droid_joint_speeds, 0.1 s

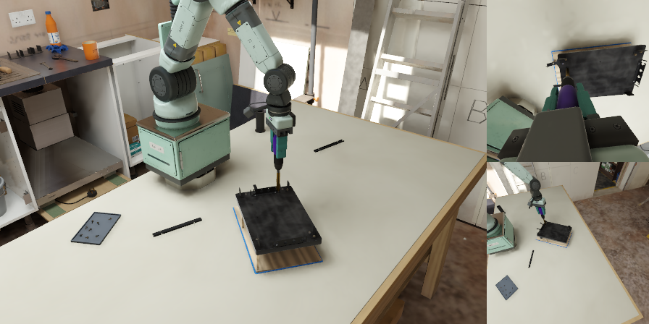R joints 1 25 11 122 -8 35 -42, 391 26 227, 0 -1 -100, 85 -52 0, 34. Camera 1074 -875 838, -59 64 -50, 75 66 -3

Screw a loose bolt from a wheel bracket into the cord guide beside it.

[0.00, 0.02, -0.01, 0.01, -0.01, -0.03, 0.01, 0.74]
